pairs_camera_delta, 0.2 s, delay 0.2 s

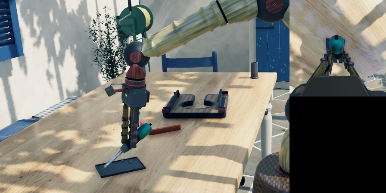R -45 138 1378, -8 96 28, 40 29 -87, 30. Base. Camera 591, -8 -96 -26

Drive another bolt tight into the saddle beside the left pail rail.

position x=+0 y=-3 z=+0 grip=-30 | base forward=+0 left=+0 turn_left=+0.0
